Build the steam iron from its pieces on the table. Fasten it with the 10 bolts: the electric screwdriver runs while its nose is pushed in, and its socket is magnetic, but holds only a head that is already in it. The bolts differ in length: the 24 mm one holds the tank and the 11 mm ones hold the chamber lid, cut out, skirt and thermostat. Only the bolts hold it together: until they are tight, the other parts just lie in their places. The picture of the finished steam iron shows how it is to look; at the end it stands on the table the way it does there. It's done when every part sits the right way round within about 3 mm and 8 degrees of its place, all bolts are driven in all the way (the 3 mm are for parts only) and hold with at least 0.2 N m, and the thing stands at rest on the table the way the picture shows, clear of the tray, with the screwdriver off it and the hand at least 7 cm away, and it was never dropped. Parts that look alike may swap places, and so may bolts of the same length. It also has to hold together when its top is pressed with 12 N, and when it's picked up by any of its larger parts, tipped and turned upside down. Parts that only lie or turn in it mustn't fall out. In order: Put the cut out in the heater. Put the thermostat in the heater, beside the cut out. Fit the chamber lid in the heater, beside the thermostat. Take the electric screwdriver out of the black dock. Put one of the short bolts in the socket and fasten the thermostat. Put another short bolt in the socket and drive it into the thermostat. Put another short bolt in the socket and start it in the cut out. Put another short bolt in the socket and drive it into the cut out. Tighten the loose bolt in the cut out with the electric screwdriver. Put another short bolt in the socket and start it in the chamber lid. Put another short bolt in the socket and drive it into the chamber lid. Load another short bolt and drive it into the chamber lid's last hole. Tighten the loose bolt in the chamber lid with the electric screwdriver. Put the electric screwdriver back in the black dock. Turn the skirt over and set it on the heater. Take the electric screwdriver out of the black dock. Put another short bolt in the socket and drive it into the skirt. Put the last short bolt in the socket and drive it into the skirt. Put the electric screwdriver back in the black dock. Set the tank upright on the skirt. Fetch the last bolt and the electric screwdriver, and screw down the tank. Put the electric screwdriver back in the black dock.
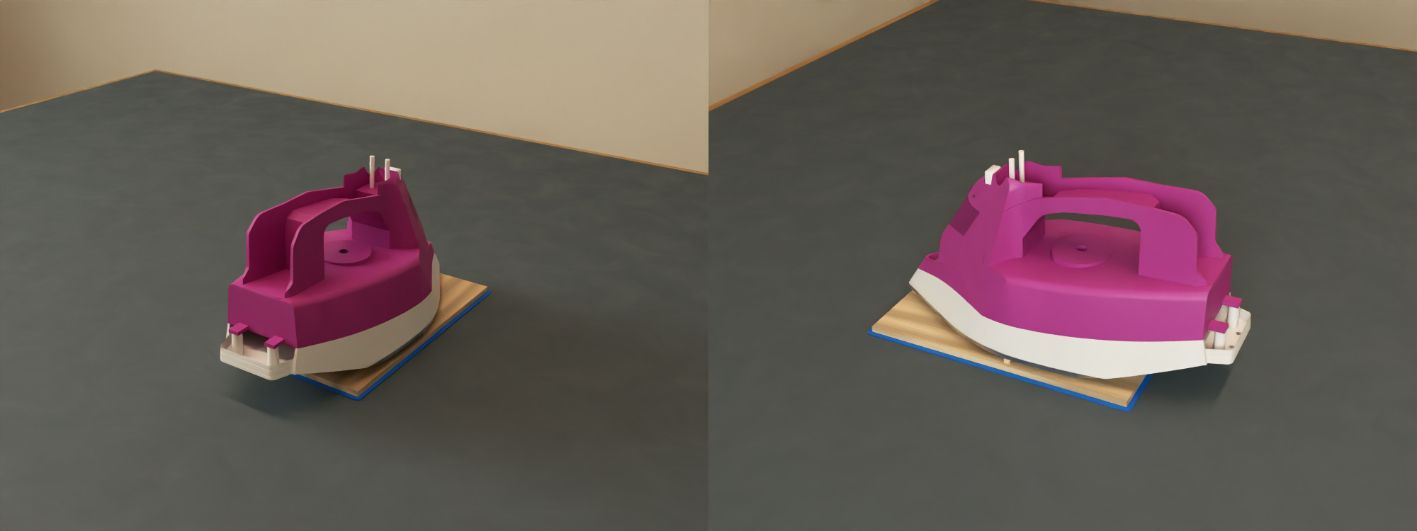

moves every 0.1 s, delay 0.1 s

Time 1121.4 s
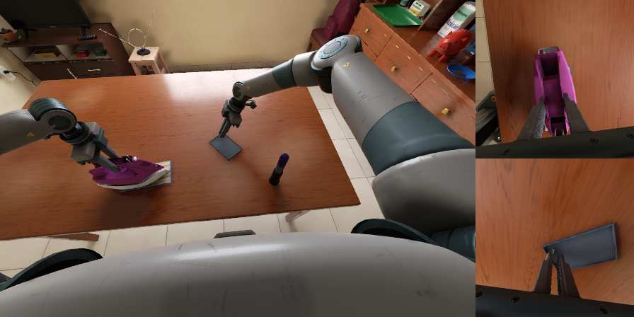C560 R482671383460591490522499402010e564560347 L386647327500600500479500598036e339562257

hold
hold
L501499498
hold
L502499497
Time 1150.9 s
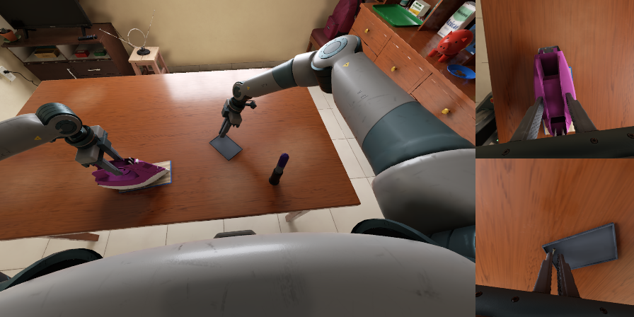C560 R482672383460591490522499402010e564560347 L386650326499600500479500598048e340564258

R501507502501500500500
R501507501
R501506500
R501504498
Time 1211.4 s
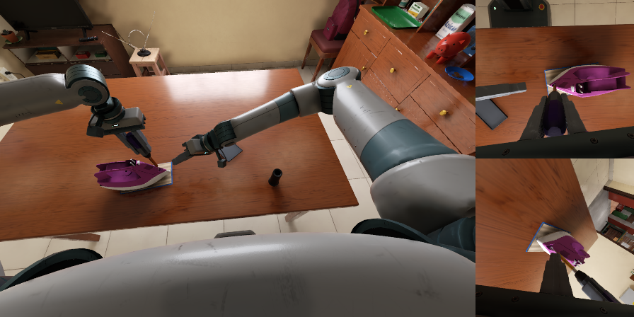C560 R438650331419559493450425456000e570575344 L417631333501600498402500479029e349553283

R495507492464531492500e499540489
R495508492464532492500 Le500498501
R494509492465532493500
R493508492465533493500
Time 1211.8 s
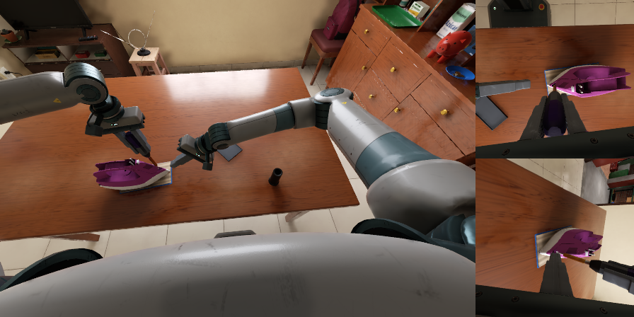C560 R436652329423564495436424511000e570587340 L417630333501600498402500479029e349553283

R493510492466534493500e490545481
R493510492467535493500 Le500501501
R491510492467536494500
R490511492468536494500e481546471
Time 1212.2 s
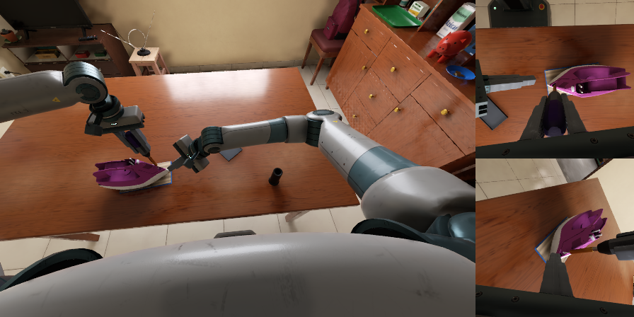C560 R433654327428569498445444562000e567601334 L417629333501600498402500479029e349551283

R489513491468537495500e476561456
R487516491469537495500e468573438
R487518491470537495500e461576424
R487520493474533496500e457564423
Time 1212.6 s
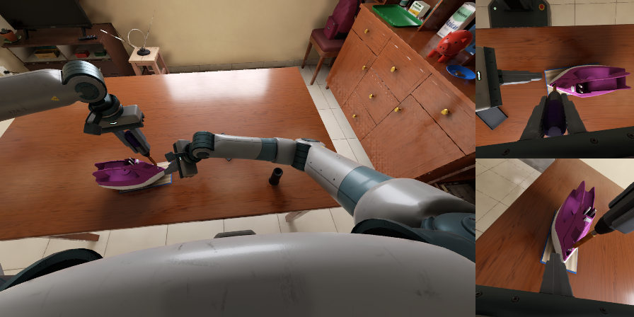C560 R429658324432573501476477594000e560619321 L417628333501600498402500479029e349551283

R488521495480527497500e459548431
R488521498489517498500e465531446
R488521500e471520459 L502498500
R488520501e475514467
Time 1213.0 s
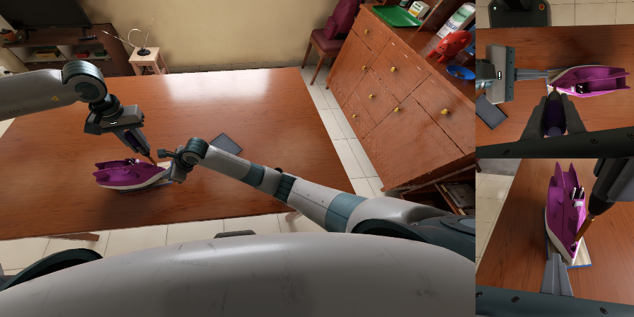C560 R425666323435576502504500600000e547638298 L417628333501600498402500479029e349551284

R489518500e478511472
R492513499e482508477 L501498499
R495508499
Re491502491
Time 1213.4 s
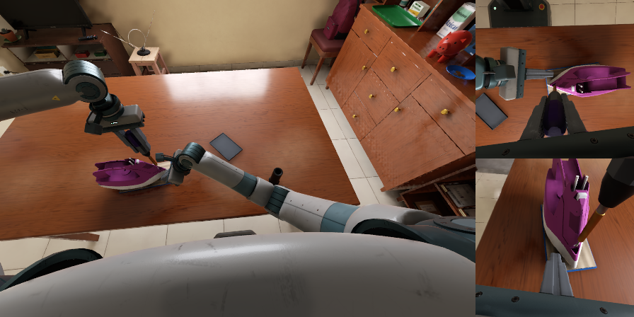C560 R421672323435576503505500600000e540642287 L417628333501600498402500479029e349551284

hold
hold
hold
hold
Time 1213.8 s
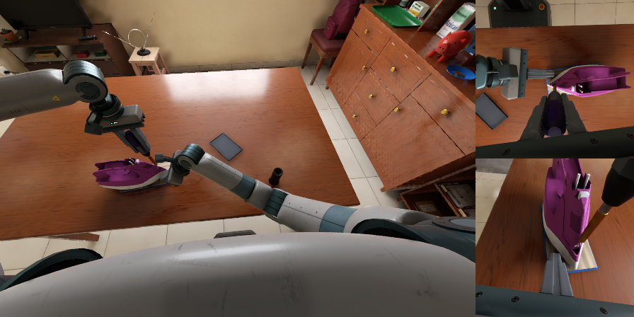C560 R420673323435576503505500600000e538643285 L417628333501600498402500479029e349551284

hold
hold
hold
hold
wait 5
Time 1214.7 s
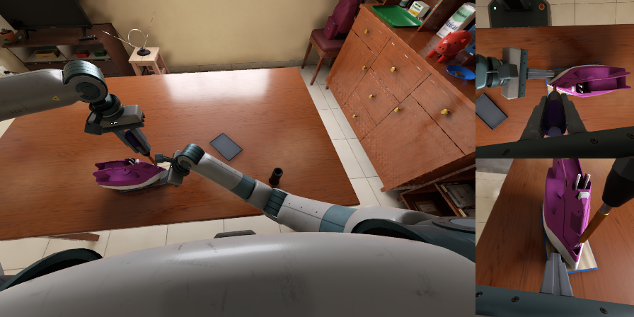C560 R420673323435576504505500600000e538643285 L417628333501600498402500479029e349551284

hold
hold
hold
hold
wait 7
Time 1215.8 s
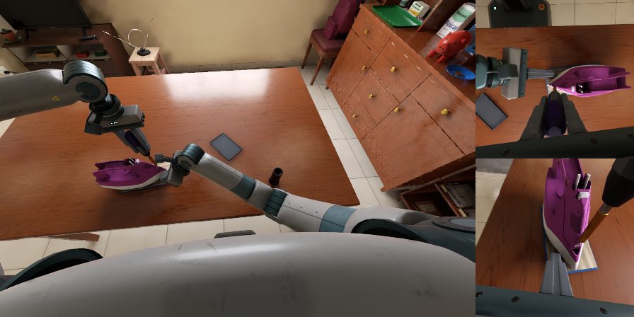C560 R420673323435576504505500600000e538643285 L417628333501600498402500479029e349551284

hold
hold
hold
hold
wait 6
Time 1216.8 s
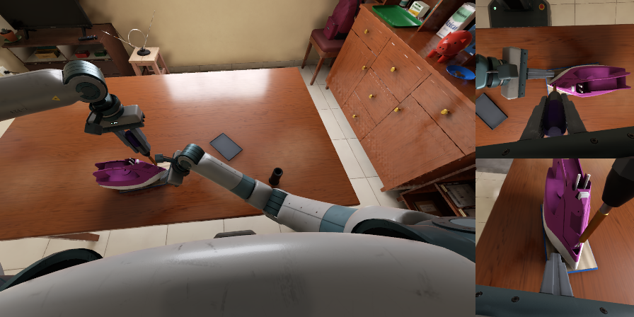C560 R420673323435576504505500600000e538643285 L417628333501600498402500479029e349551284

hold
hold
hold
hold
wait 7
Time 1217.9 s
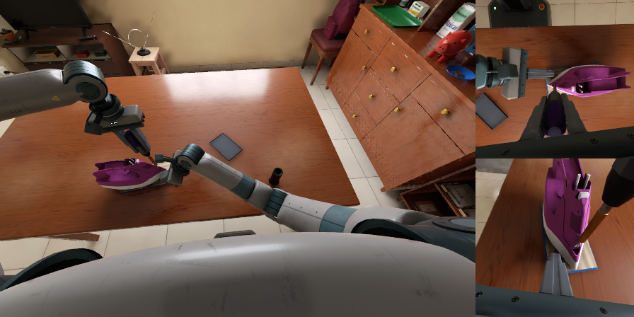C560 R420673323435576504505500600000e538643285 L417628333501600498402500479029e349551284

hold
hold
hold
hold
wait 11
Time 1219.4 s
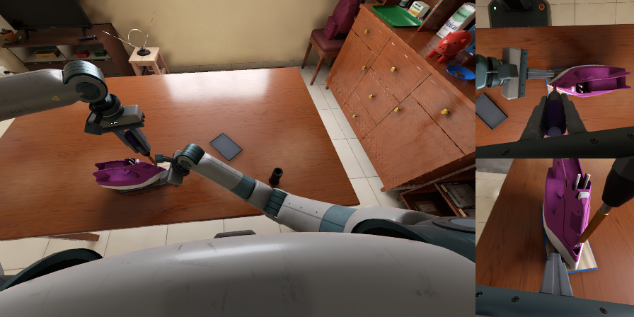C560 R420673323435576504505500600000e538643285 L417628333501600498402500479029e349551284

hold
hold
hold
hold
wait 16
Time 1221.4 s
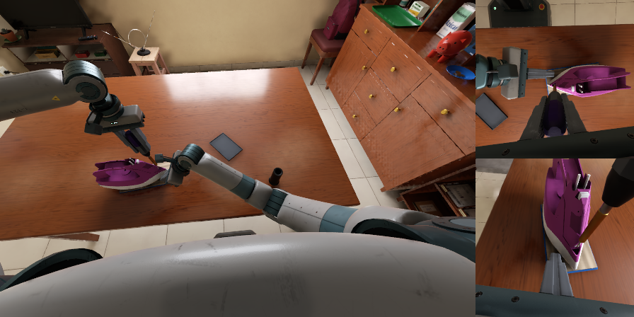C560 R420673323435576504505500600000e538643285 L417628333501600498402500479029e349551284

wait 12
R502501500499500500500 L502500499501500500500
R503504501499501500500 L503503498502500500500
R503506502 L503507498
R503506501 L503509498
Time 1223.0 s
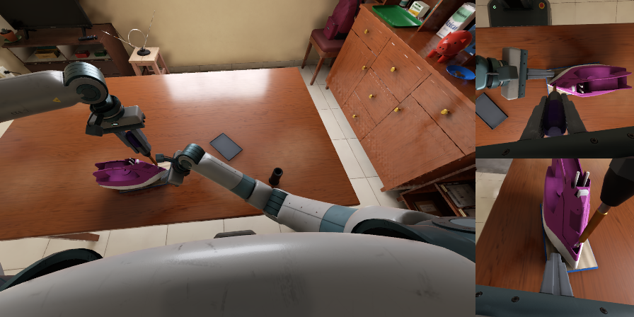C560 R421673324436576503506501600000e538643285 L417629333501600499402501479029e349551284

R503506500 L502509499
R503506499 L502507499
R503508499
R504510499
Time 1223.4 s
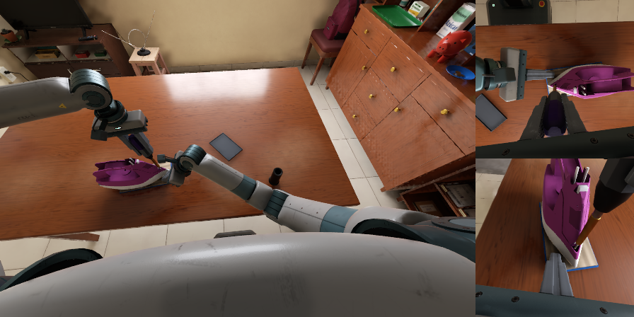C560 R421675324435576504506500600000e539643284 L418633333501600499402501479029e349553284

R504511499
hold
hold
hold
hold
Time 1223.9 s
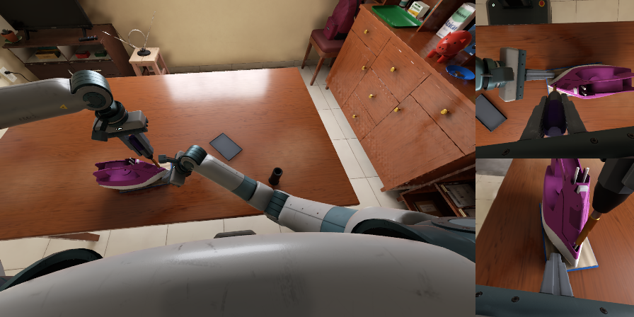C560 R421675324434575504506500600000e539644284 L417633333501600499402501479029e349553284

hold
hold
hold
hold
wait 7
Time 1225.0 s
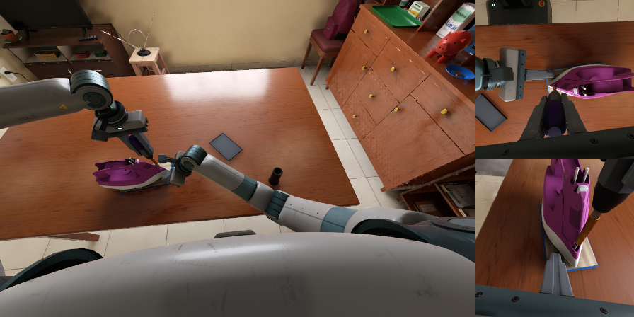C560 R421675324434575504506500600000e539644284 L417633333501600499402501479029e349553284

hold
hold
hold
hold
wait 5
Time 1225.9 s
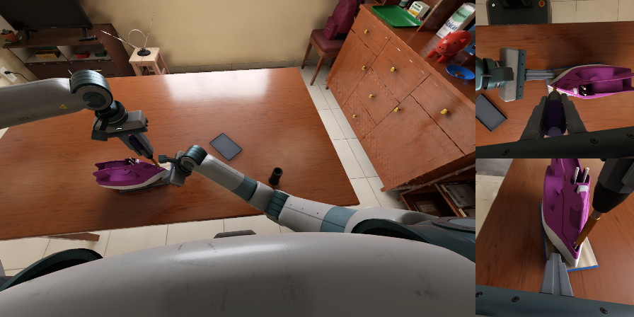C560 R421675324434575504506500600000e539644284 L417633333501600499402501479029e349553284

hold
hold
hold
hold
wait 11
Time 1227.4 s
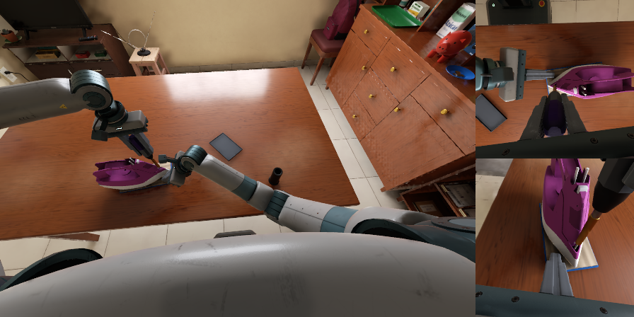C560 R421675324434575504506500600000e539644284 L417633333501600499402501479029e349553284

hold
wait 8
L500499500
hold
L500500501
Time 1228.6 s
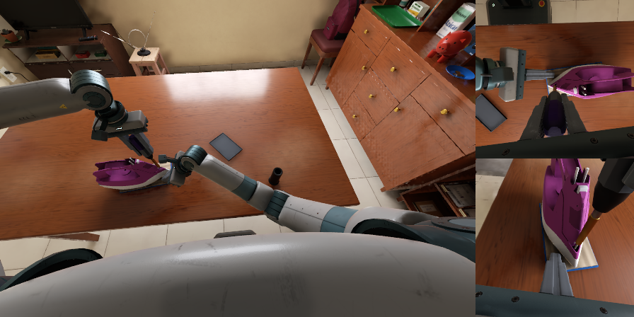C560 R421675324434575504506500600000e539644284 L417633334501600499402501479029e349553284

L500500500
L501501500
L501501499
hold
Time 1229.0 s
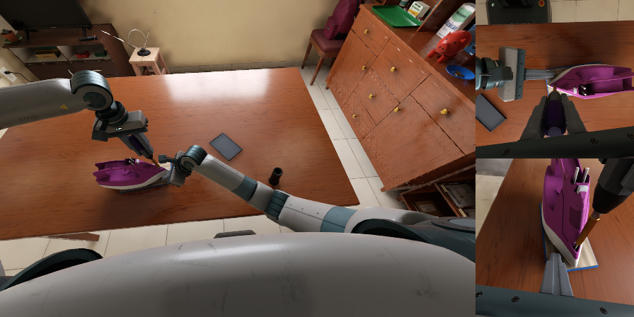C560 R421675324434575504506500600000e539644284 L417634334501600499402501479029e349554284

hold
L501499500
hold
hold
hold
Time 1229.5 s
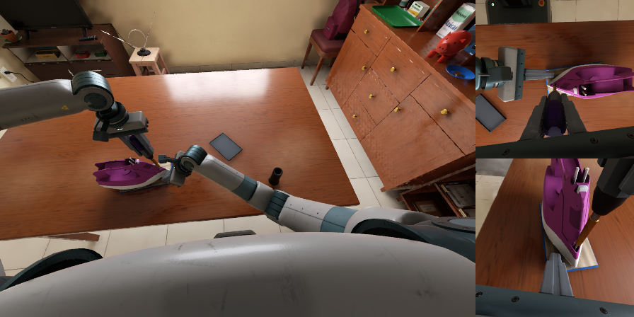C560 R421675324434575504506500600000e539644284 L417634334501600499402501479029e349554284

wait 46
L500499499
L500501499
L500502499
L501502499
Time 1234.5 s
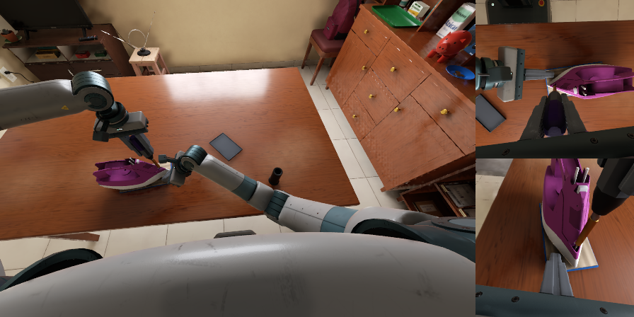C560 R421675324434575504506500600000e539644284 L417634334501600499402501479029e349554284

L501501500
L501501500
hold
hold
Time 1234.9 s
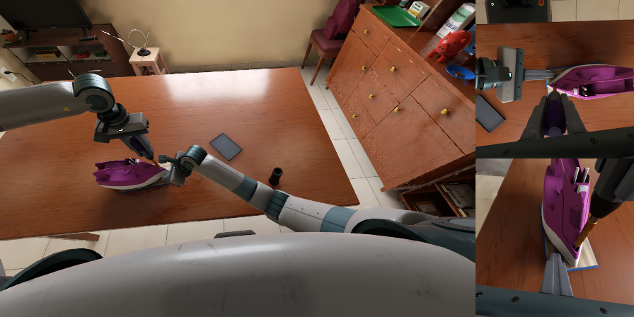C560 R421675324434575504506500600000e539644284 L417635334501600499402501479029e349555284

hold
hold
hold
hold
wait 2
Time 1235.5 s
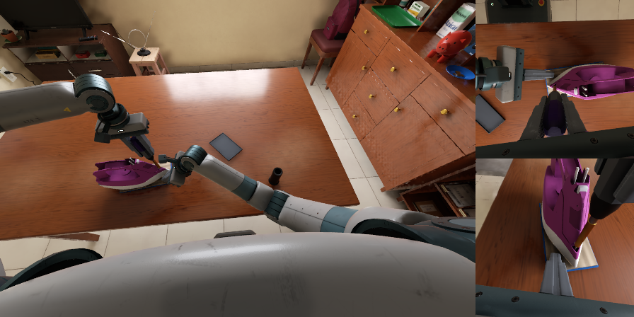C560 R421675324434575504506500600000e539644284 L417636334501600499402501479029e349555284

hold
hold
hold
hold
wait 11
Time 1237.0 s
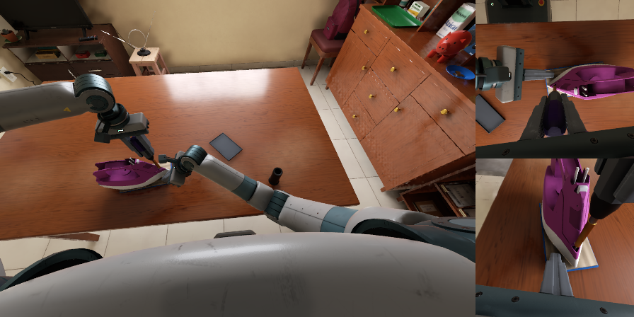C560 R421675324434575504506500600000e539644284 L417636334501600499402501479029e349555284

hold
hold
hold
hold
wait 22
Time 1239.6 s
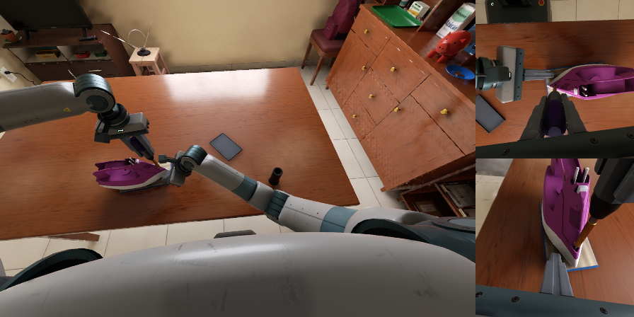C560 R421675324434575504506500600000e539644284 L417636334501600499402501479029e349555284

hold
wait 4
R504512499 L501499499
R504513499 L501502499
R504514499 L501504499
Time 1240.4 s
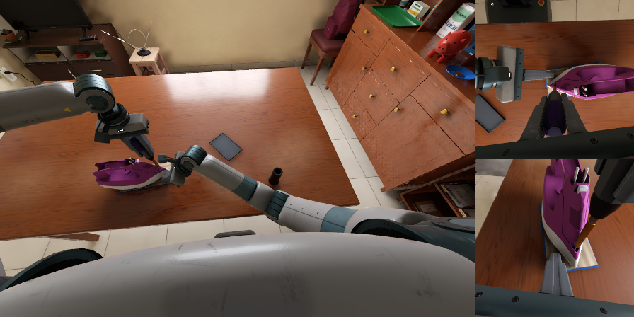C560 R421675324434575504506500600000e539644284 L417636334501600499402501479029e349555284

L501504499
L500503499
L500503500
L500503500
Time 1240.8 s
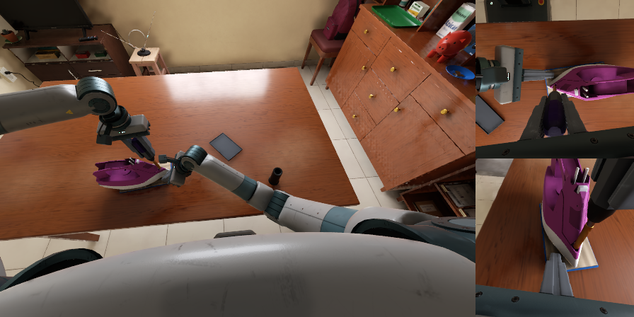C560 R421675325433575504506500600000e539644284 L417637334501600500402501479029e349555285

hold
L501502499
L501503499
L501504499
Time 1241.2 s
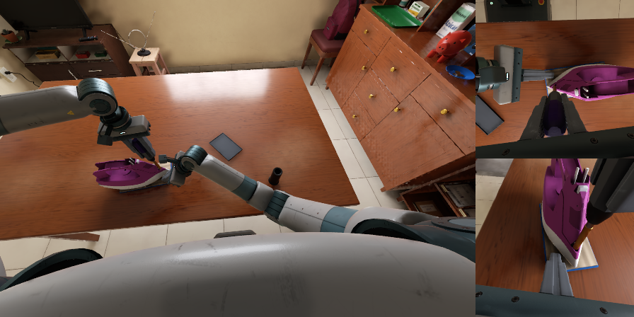C560 R420675325433574504506500600000e539644284 L417638334501600500402501479029e349556285

L500504500
L500504500
hold
hold
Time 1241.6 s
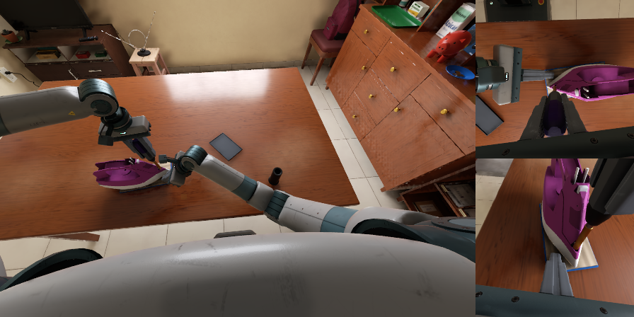C560 R420675325433574504506500600000e539644284 L417639334501600499402501479029e349556285

hold
hold
L500503499
hold
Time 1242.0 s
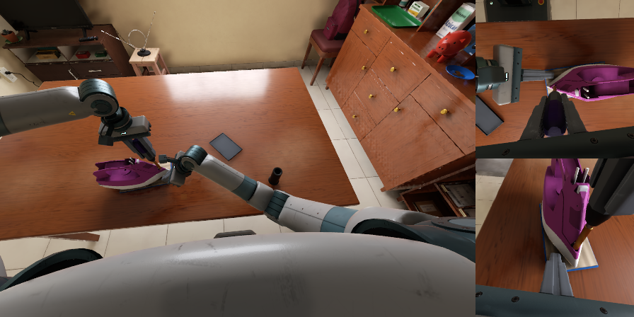C560 R420675325433574504506500600000e539644284 L417639334501600499402501479029e349556285

hold
L501503499
hold
hold
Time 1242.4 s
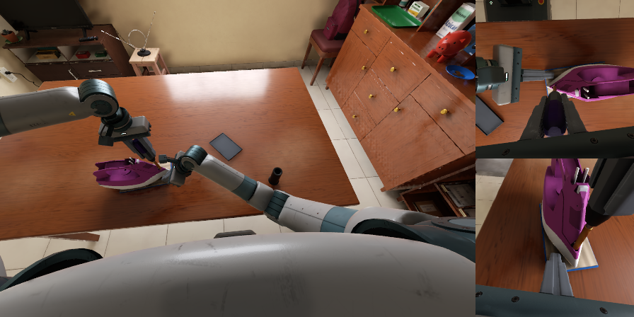C560 R420675325433574504506500600000e539644284 L417639334501600500402501479029e349556285

hold
L500503499
hold
hold
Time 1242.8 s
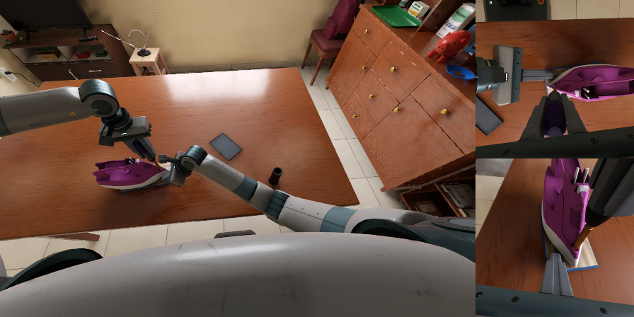C560 R420675325433574504506500600000e539644284 L417639334501600500402500479029e349556285

L500503500
Le501499501
Re500500501 L501503500
hold
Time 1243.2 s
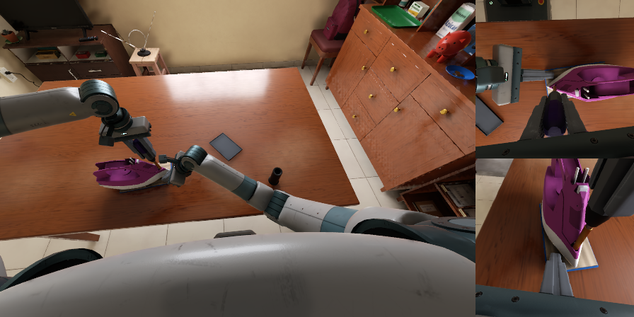C560 R420675325433575504506500600000e539644284 L417640334501600499402501479029e349557285

L501504499
hold
hold
hold
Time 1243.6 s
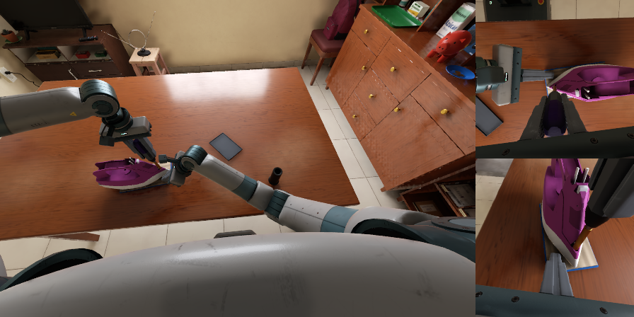C560 R420674325433574504506500600000e539644285 L417639334500600500402500479029e349557285

hold
hold
hold
hold
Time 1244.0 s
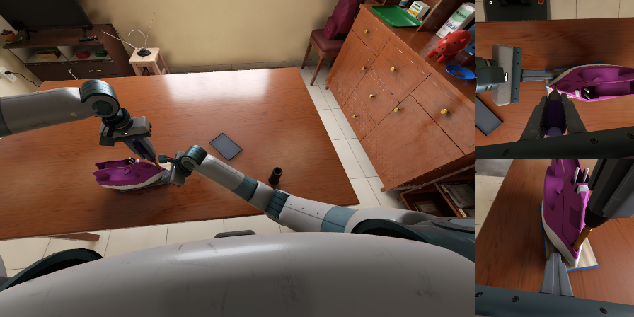C560 R420674325433574504506500600000e539644285 L417639334500600500402500479029e349557285

hold
hold
L500503500
hold
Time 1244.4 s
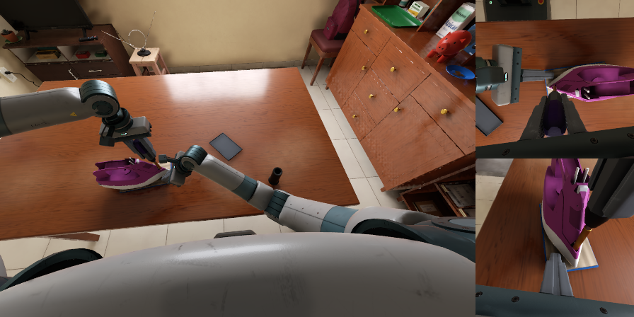C560 R420674325433574504506500600000e539644285 L417640334500600500402500479029e349557285

L500504499
hold
hold
hold
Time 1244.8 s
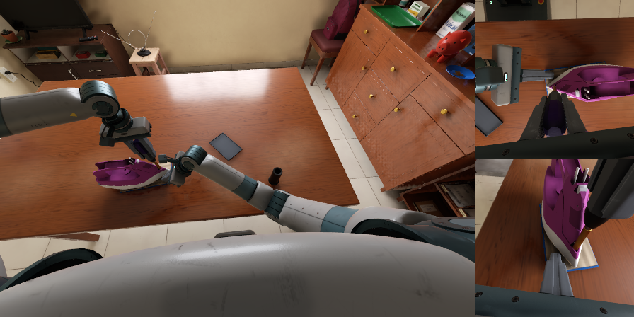C560 R420674325433574504506500600000e539644285 L417640334501600500402501479029e349557285

hold
hold
hold
hold
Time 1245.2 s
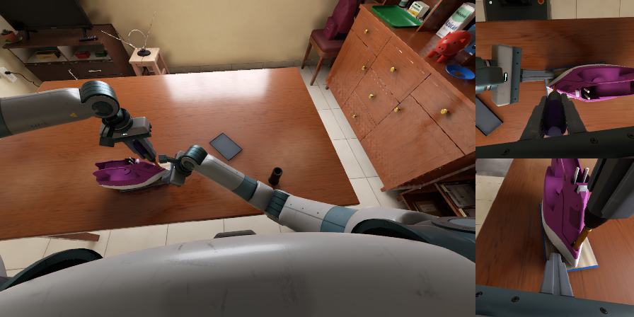C560 R420674325433574504506500600000e539644285 L417640334501600500402501479029e349557285

hold
L501504499
hold
hold
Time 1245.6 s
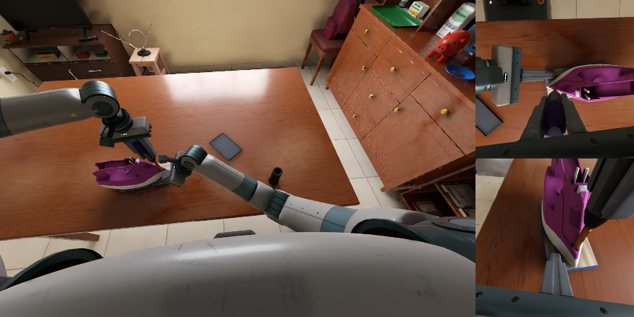C560 R420674325433574504506500600000e539644285 L417640334501600500402501479029e349557285

hold
L500503500
Le500498501
hold
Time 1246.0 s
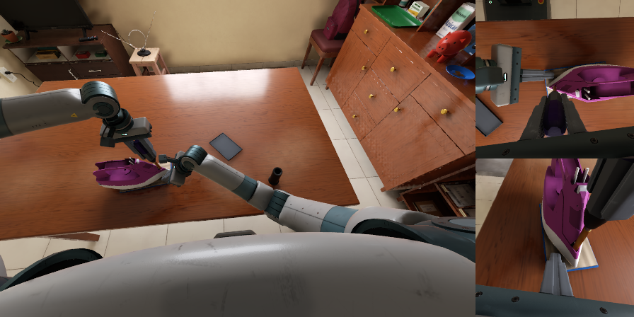C560 R420674325433574504506500600000e539644285 L417640334501600500402500479029e349557285

hold
L501503499
hold
hold
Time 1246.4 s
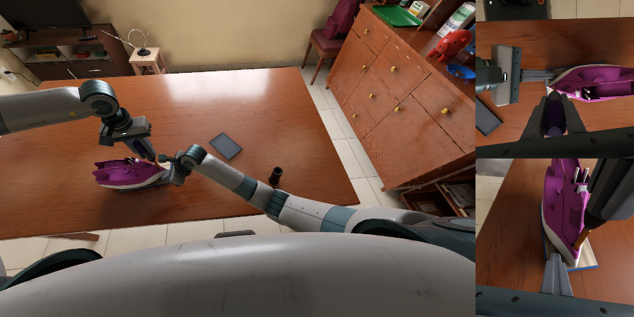C560 R420674325433574504506500600000e539643285 L417639334501600500402501479029e349555285

hold
hold
hold
hold
